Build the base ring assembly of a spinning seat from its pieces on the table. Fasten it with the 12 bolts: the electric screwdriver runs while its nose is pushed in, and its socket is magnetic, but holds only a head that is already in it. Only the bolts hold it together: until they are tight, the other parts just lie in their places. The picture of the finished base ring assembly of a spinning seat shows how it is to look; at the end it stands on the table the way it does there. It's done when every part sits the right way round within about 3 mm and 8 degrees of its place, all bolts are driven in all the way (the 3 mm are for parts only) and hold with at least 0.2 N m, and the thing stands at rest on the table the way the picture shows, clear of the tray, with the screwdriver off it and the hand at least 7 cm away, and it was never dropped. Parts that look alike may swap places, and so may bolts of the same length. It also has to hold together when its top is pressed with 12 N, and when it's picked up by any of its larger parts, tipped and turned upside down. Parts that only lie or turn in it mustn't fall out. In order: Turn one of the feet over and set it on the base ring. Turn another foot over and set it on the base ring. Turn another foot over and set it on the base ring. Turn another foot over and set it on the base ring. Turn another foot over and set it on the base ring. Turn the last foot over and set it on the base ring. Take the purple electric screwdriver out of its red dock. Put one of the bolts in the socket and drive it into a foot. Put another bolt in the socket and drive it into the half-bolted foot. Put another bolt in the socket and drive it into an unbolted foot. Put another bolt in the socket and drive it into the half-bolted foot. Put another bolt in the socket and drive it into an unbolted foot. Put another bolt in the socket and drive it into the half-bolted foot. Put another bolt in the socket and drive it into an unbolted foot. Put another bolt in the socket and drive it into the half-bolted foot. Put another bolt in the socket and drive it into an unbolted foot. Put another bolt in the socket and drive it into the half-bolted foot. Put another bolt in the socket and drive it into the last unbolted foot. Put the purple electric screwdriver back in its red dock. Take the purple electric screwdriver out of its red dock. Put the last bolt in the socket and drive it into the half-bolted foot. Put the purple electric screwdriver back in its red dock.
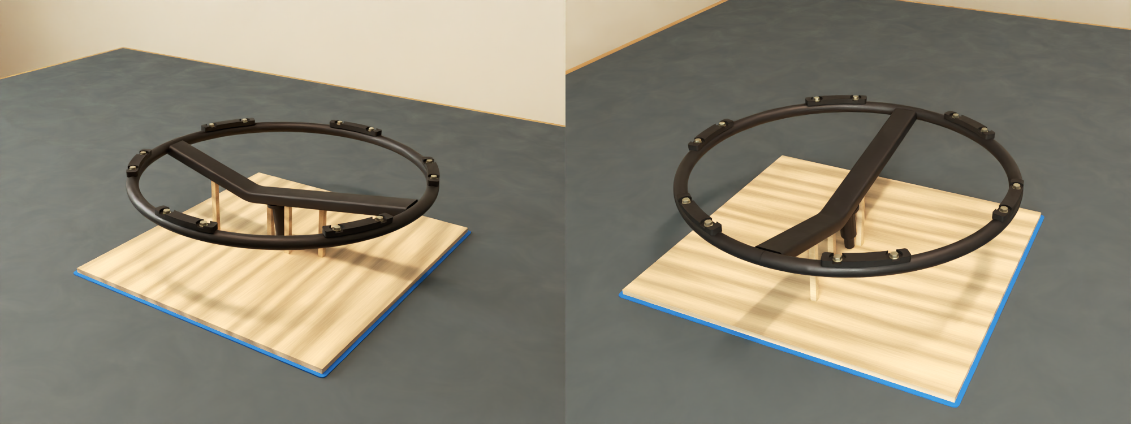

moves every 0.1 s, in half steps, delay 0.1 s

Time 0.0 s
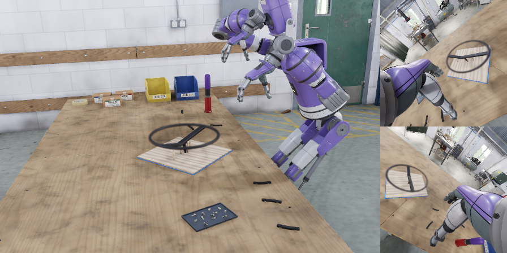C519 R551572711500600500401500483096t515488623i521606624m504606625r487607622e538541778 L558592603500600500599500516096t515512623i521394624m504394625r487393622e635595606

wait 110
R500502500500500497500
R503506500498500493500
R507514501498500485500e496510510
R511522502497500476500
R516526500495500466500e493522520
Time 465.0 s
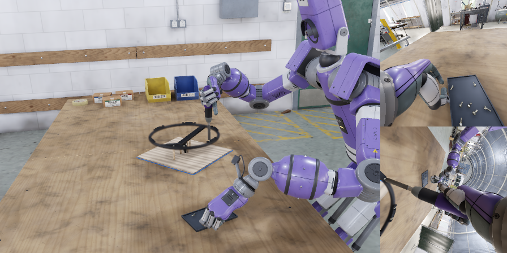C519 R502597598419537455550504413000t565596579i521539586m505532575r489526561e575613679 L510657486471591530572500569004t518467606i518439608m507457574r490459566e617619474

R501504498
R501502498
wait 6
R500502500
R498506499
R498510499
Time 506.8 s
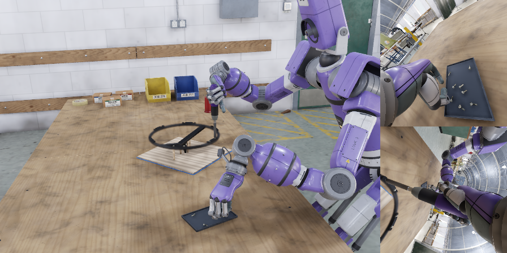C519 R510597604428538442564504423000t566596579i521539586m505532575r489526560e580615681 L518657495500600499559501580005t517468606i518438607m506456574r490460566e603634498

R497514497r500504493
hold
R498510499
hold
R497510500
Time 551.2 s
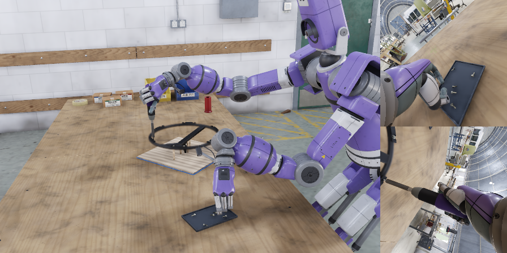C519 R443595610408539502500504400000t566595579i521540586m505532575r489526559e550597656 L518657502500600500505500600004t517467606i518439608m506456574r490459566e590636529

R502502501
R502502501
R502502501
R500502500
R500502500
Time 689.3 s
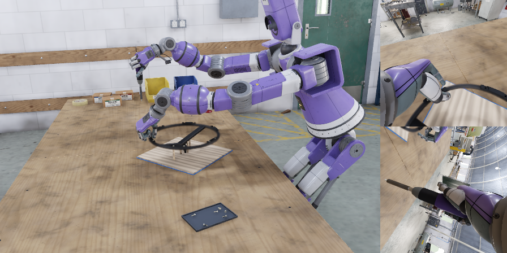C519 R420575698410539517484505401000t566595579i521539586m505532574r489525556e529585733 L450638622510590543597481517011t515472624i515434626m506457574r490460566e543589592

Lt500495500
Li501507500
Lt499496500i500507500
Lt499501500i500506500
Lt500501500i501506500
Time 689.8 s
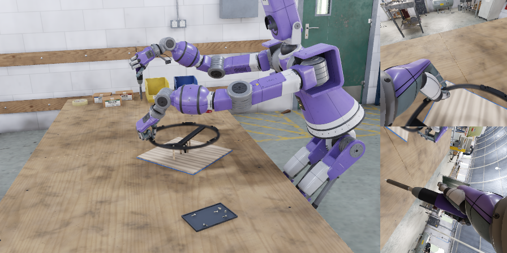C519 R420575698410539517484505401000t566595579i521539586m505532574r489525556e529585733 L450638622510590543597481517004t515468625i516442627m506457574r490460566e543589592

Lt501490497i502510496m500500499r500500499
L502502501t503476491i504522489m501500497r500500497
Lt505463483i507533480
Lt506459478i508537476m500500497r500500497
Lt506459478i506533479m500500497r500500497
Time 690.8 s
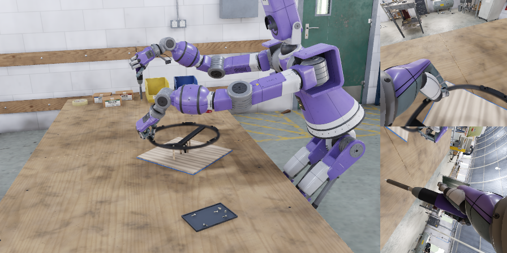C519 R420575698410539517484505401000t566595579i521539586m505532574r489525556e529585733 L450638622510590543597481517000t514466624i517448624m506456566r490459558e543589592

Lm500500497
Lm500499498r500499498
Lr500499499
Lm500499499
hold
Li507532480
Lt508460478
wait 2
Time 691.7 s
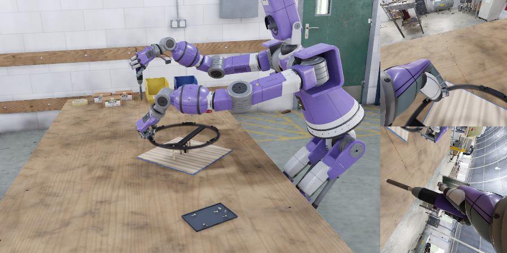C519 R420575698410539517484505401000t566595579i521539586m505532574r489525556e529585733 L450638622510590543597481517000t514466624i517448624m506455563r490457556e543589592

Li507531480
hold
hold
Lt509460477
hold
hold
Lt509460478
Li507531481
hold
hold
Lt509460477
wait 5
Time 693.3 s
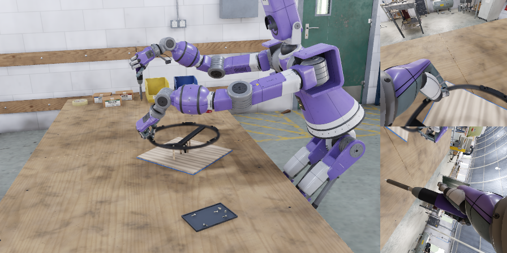C519 R420575698410539517484505401000t566595579i521539586m505532574r489525556e529585733 L450638622510590543597482517000t515466624i517448624m506455563r490457556e543589592

hold
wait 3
Lt510460477
hold
hold
L501502498
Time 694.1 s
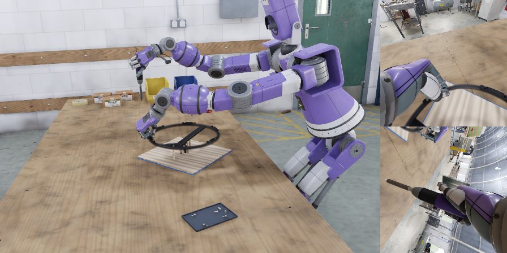C519 R420575698410539517484505401000t566595579i521539586m505532574r489525556e529585733 L450638622510590543597482517000t515466624i517448624m506455563r490457556e543589592

L500502497
Li507530482
L498502496t509460478
Lt509460477
hold
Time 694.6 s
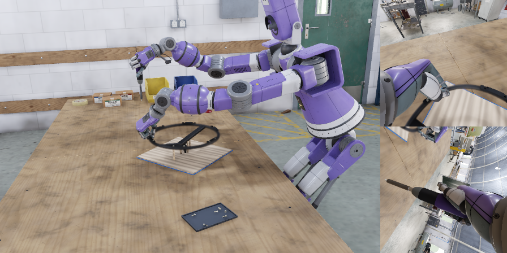C519 R421575698409539517484505401000t566595579i521539586m505532574r489525556e529585733 L450638622510590543597481517000t515466624i517449624m506455563r490457556e543589593

hold
L497502497
hold
hold
L496500499
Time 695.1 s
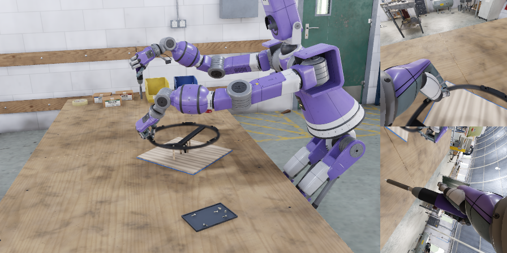C519 R421575698409539517484505401000t566595579i521539586m505532574r489525556e529585733 L450638622510590543597481517000t516467624i517449624m506455563r490457556e542588593

hold
L500500500i506528483
hold
Lt509458476
L498500499t509459477
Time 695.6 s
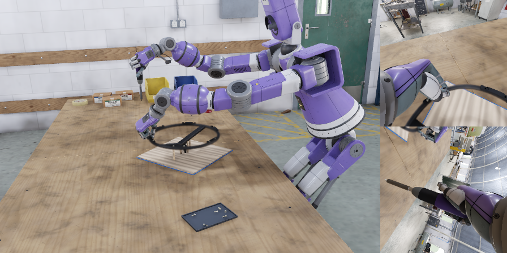C519 R420575698409539517484505401000t566595579i521539586m505532574r489525556e529585733 L450638622510590543597481517000t516466624i517449624m506455563r490457556e542589593

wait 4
Lt509458476
hold
L500500497
Lt510459477
Lt510458476
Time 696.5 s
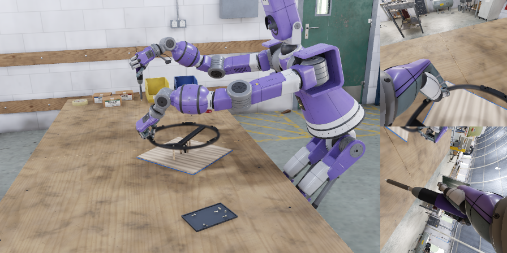C519 R420575698409539517484505401000t566595579i521539586m505532574r489525556e529585733 L450638622510590543597481517000t516466624i517449624m506455563r490457556e543589593

hold
L500500497
hold
Lt506473489i503518492
Lt501495499i500503499
Lt500501500i500499500
Lt500501500
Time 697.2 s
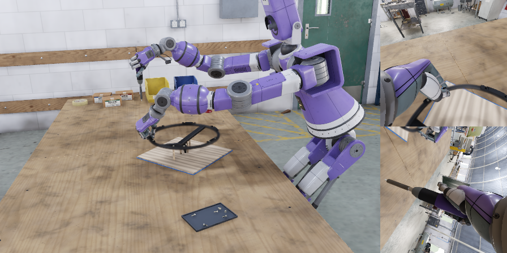C519 R420575698409539517484505401000t566595579i521539586m505532574r489525556e529585733 L450638621510590543597481517002t516468625i517448625m506455563r490457556e543589593

Lt500501499i500498499
Lt500501499i500498499
Lt500505499i499490500m500501503r500501503
Lt499505500i498489501m500500504r500501505
Lt499502501m500501508r500501505
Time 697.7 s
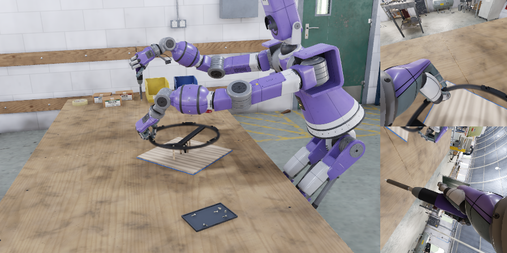C519 R420575698410539517484505401000t566595579i521539586m505532574r489525556e529585733 L450638621510590543597481517011t516473624i516439624m507456565r490458558e543589593

Lt500499501i499496501r500501506
Lm500499504r500501505
Lm500500502r500501504
Lt500499500m500500502
Lm500501503
hold
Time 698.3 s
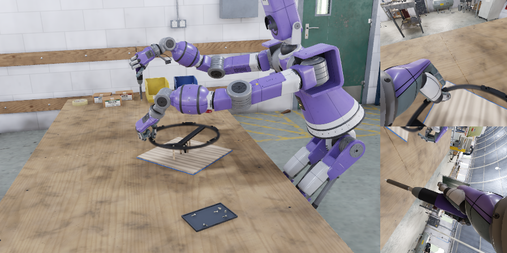C519 R420575698410539517484505401000t566595579i521539586m505532574r489525556e529585733 L450638621510590543597481517011t515472625i515434625m507457574r490460565e542589593

hold
hold
hold
hold
hold
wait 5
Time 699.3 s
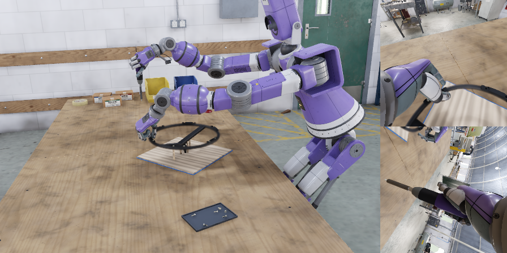C519 R420575698410539517484505401000t566595579i521539586m505532574r489525556e529585733 L450638621510590543597481517011t515472625i515435625m507457574r490460565e542589593

hold
hold
hold
hold
hold
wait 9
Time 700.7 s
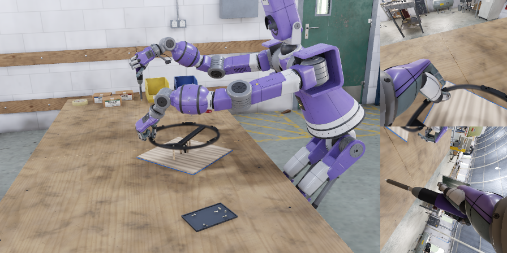C519 R420575698410539517484505401000t566595579i521539586m505532574r489525556e529585733 L450638621510590543597481517011t515472625i515435625m507457574r490460565e542589593

hold
hold
hold
hold
hold
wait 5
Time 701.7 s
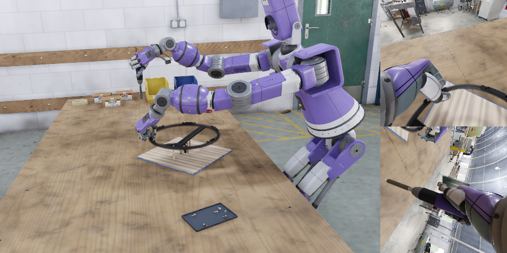C519 R420575698410539517484505401000t566595579i521539586m505532574r489525556e529585733 L450638621510590543597481517011t515472625i515435625m507457574r490460565e542589593

hold
hold
L500490500
L501478498
L504464498
L507454498500502500500
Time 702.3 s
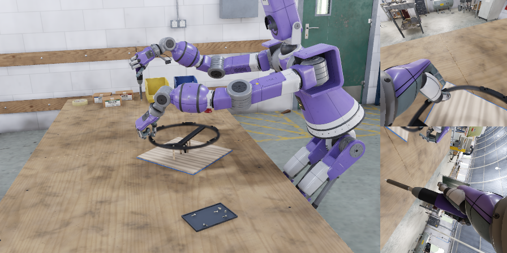C519 R420575698410539517484505401000t566595579i521539586m505532574r489525556e529585733 L450634621510590543597481517011t515472625i515435625m507457574r490460566e543587591

L519442490502506501500
L534432479503512503500
L550424470505514504500
L560422468503516503500
L568430462500514503500
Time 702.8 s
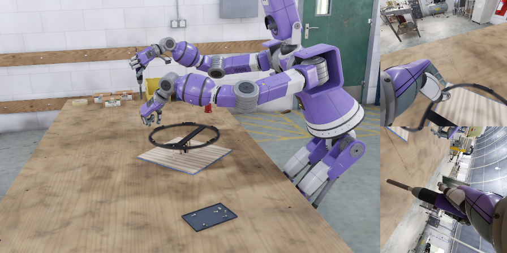C519 R420575698409539517484505401000t566595579i521539586m505532574r489525556e529585733 L459617616512589543598484508011t515472625i515435625m507457574r490460566e548586576

L577440458499514504500e549492418
L583456454496512505500
L589468453493510505500
L593474449492508506500
L590476449493508505500
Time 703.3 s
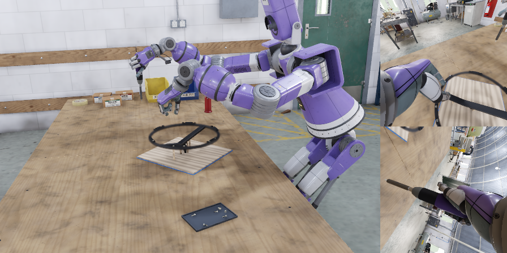C519 R420575698409539517484505401000t566595579i521539586m505532574r489525556e529585733 L480605604510592538599490499011t515472625i515435625m507457574r490460566e563585555

L592478447492508503500
L592476450489510504500
L593474454483510507500e579476447
L591468460476510509500
L586464463465510509500
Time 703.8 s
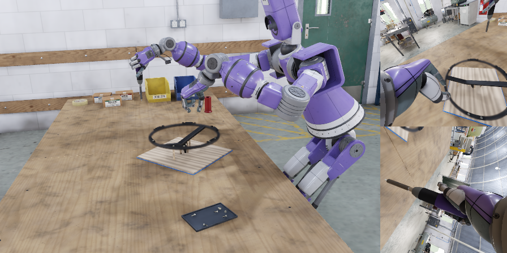C519 R420575698409539517484505401000t566595579i521539586m505532574r489525556e529585733 L503599592506597525600496493011t515472625i515435625m507457574r490460566e583581541

L573462468461510511500
L554470475466508508500
L536478484478506504500
L518488489487502502500
hold
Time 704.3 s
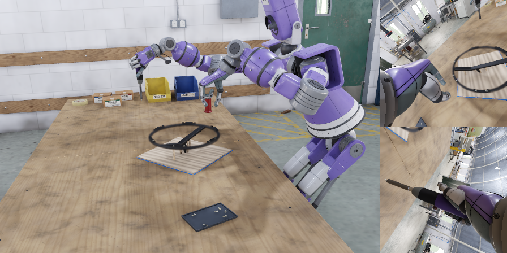C519 R420575698409539517484505401000t566595579i521539586m505532574r489525556e529585733 L516592585500600500599500488011t515472625i515435625m507457574r490460566e591576537

hold
hold
hold
hold
hold
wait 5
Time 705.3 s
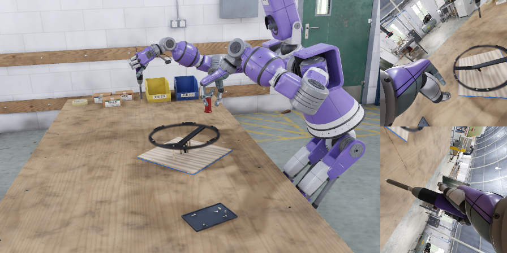C519 R420575698410539517484505401000t566595579i521539586m505532574r489525556e529585733 L516592585500600500599500488011t515472625i515435625m507457574r490460566e591576537

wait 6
R504500493
R507500480
R513502452
R519504424
R524508404
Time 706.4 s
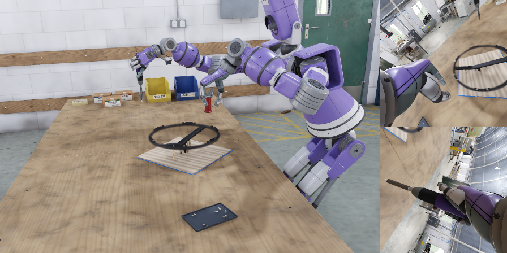C519 R422576691410539517484505401000t566595579i521539586m505532574r489525556e528586731 L516592585500600500599500488011t515472625i515435625m507457574r490460566e591576537

R520510398
R522512394
R526512395r499504494
R527514396
R524514394
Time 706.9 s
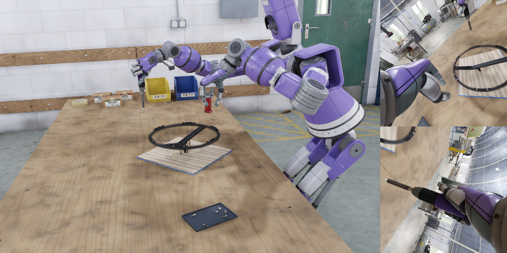C519 R428579665410539517483505402000t566595579i521539586m505532574r489525556e526590718 L516592585500600500599500488011t515472625i515435625m507457574r490460566e591576537

R525514396
R527514393
R529512395
R528510392
R526516401
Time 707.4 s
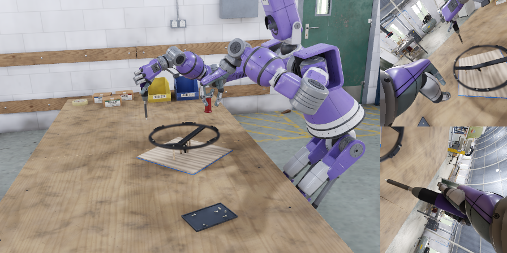C519 R434582640410539517483505402000t566595579i521539586m505532574r489525556e525591704 L516592585500600500599500488011t515472625i515435625m507457574r490460566e591576537

R523524414
R512532444500502497500
R505540473
R500538494
R499526502500498500500
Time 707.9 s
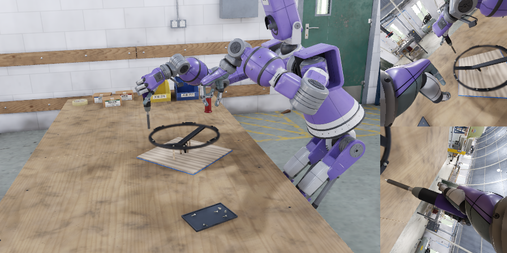C519 R438591622410540518482505402000t566595579i521539586m505532574r489525556e528593691 L516592585500600500599500488011t515472625i515435625m507457574r490460566e591576537

R500512500
hold
hold
hold
hold
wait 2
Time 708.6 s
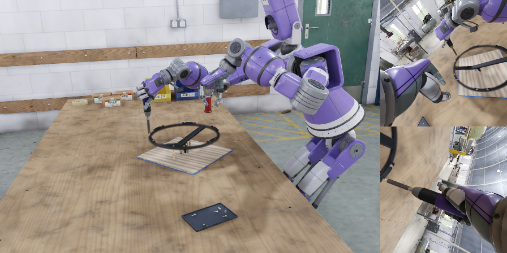C519 R438593622410539517483505402000t566595579i521539586m505532574r489525556e528594691 L516592585500600500599500488011t515472625i515435625m507457574r490460566e591576537

hold
hold
hold
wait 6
R503502503
R506508502
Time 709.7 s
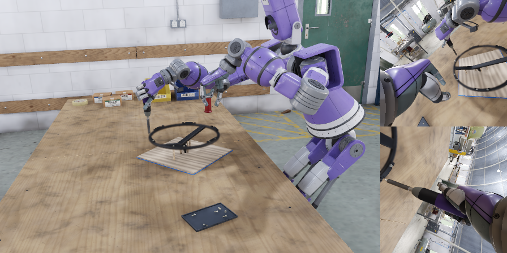C519 R438593622410539517483505402000t566595579i521539586m505532574r489525556e528595692 L516592585500600500599500488011t515472625i515435625m507457574r490460566e591576537

R506512502
hold
R502504501
R500502500
hold
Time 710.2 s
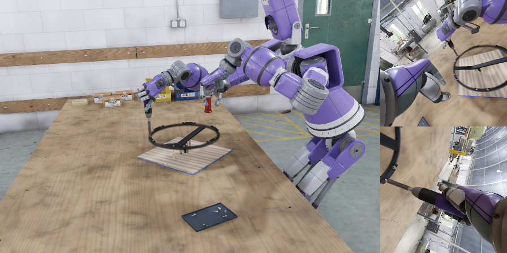C519 R439596622410539518483505402000t566595579i521539586m505532574r489525556e528596692 L516592585500600500599500488011t515472625i515435625m507457574r490460566e591576537

R500502500
R500502500
R500502500
hold
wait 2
R500502500
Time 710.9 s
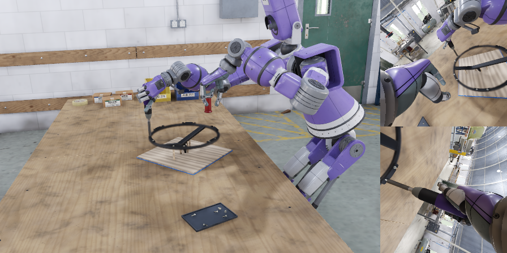C519 R438596622410540517483505402000t566595579i521539586m505532574r489525556e528596692 L516592585500600500599500488011t515472625i515435625m507457574r490460566e591576537

hold
hold
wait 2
R500496500
R502496501
R500496503
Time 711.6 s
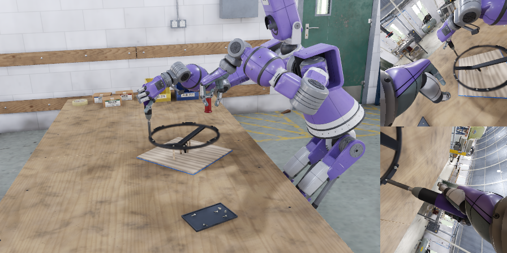C519 R438596622410539518483505402000t566595579i521539586m505532574r489525556e528596692 L516592585500600500599500488011t515472625i515435625m507457574r490460566e591576537

R500498503
R500498503
hold
hold
R501500498
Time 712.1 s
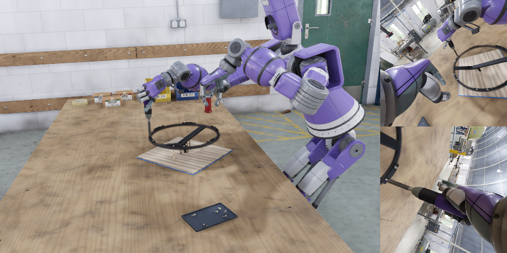C519 R438596623410539517483505402000t566595579i521539586m505532574r489525556e528597693 L516592585500600500599500488011t515472625i515435625m507457574r490460566e591576537

R501500496
R501500496
hold
hold
hold
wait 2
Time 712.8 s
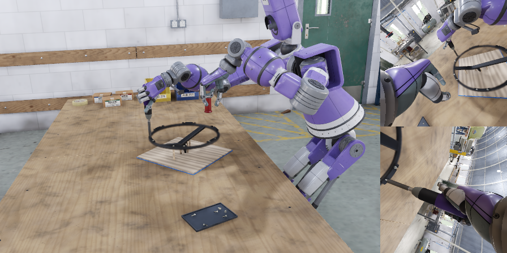C519 R438596622410539518483505402000t566595579i521539586m505532574r489525556e528596692 L516592585500600500599500488011t515472625i515435625m507457574r490460566e591576537

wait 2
R500500500
R500502500
R502504501
R502504501
R500506500
R497508500
R497510500
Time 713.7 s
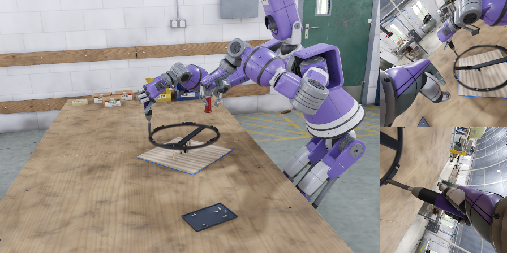C519 R438597622410539517483505402000t566595579i521539586m505532574r489525556e529597692 L516592585500600500599500488011t515472625i515435625m507457574r490460566e591576537

R496514502
R497514500
hold
hold
R499510502
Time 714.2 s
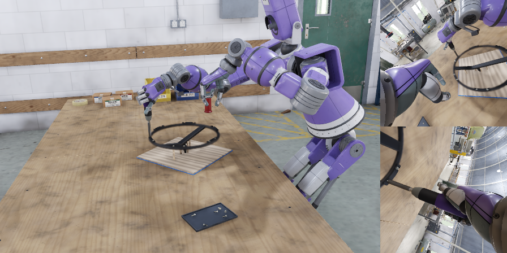C519 R438598622410540517483505402000t566595579i521539586m505532574r489525556e529597692 L516592585500600500599500488011t515472625i515435625m507457574r490460566e591576537

hold
hold
hold
hold
hold
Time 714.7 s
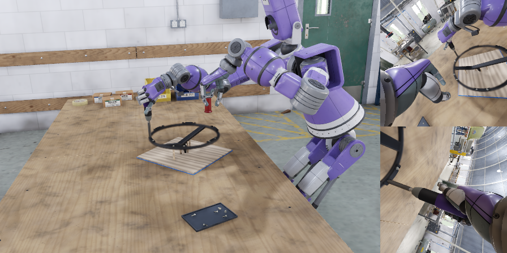C519 R438598622410540517483505401000t566595579i521539586m505532574r489525556e529597692 L516592585500600500599500488011t515472625i515435625m507457574r490460566e591576537

hold
R498510499
hold
hold
R499510502
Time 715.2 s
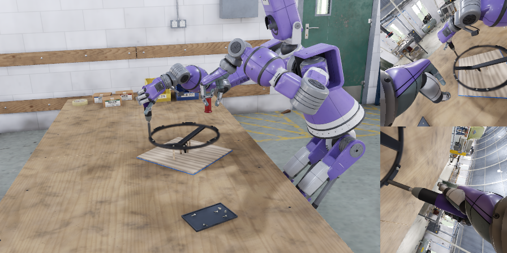C519 R438598622410540517483505402000t566595579i521539586m505532574r489525556e529597692 L516592585500600500599500488011t515472625i515435625m507457574r490460566e591576537

hold
hold
hold
hold
R499510502
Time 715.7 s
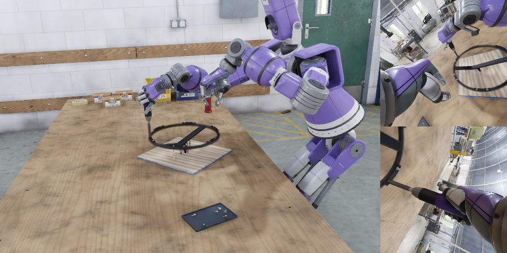C519 R438598622410540517484505401000t566595579i521539586m505532574r489525556e529597692 L516592585500600500599500488011t515472625i515435625m507457574r490460566e591576537

hold
hold
hold
hold
R499510502
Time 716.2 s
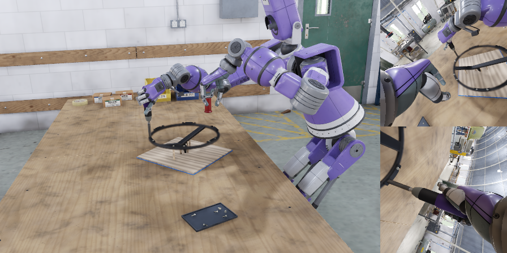C519 R438599622410540517483505401000t566595579i521539586m505532574r489525556e529597692 L516592585500600500599500488011t515472625i515435625m507457574r490460566e591576537

R499512502
hold
hold
R497510503
hold
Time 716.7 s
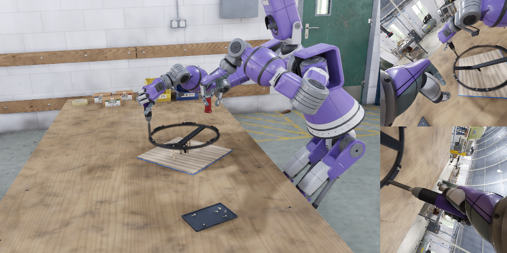C519 R438599622410540517484505401000t566595579i521539586m505532574r489525556e529597692 L516592585500600500599500488011t515472625i515435625m507457574r490460566e591576537

hold
hold
R499512502
hold
R499510502
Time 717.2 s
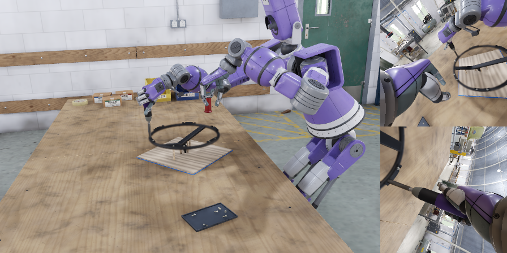C519 R438599622410540517483505401000t566595579i521539586m505532574r489525556e529598692 L516592585500600500599500488011t515472625i515435625m507457574r490460566e591576537

hold
hold
R500510503
hold
hold
